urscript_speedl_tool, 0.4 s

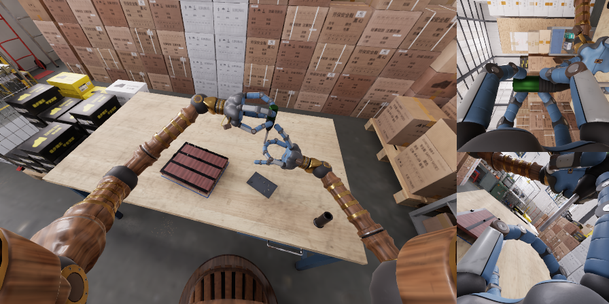R 163 576 513, -92 -19 34, 35 0 94, 0, tips 0 -7 162, 134 0 166, 0 8 162, -134 0 167. L 160 396 513, 97 1 -24, -18 70 -69, 41, tips 0 32 177, 31 1 177, -1 -29 177, -29 -1 177. Base. Head 0 50. Camera 835, 0 77 64, 100 0 0

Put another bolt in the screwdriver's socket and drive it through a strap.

speedl(in_tool([0.008, 0.000, 0.003, 0.00, 0.00, 0.00]), a=5) # right
rq_move(255) # right
set_thumb([0.000, 0.000, 0.000]) # right
set_index([0.000, 0.000, 0.000]) # right
set_middle([0.000, 0.000, 0.000]) # right
set_ring([0.000, 0.000, 0.000]) # right
speedl(in_tool([0.000, 0.000, 0.000, 0.00, 0.00, 0.00]), a=5) # left
rq_move(221) # left
set_thumb([0.000, 0.000, 0.000]) # left
set_index([0.000, 0.000, 0.000]) # left
set_middle([0.000, 0.000, 0.000]) # left
set_ring([0.000, 0.000, 0.000]) # left
set_base([0.000, 0.000, 0.000])
set_head([0.00, 0.00])
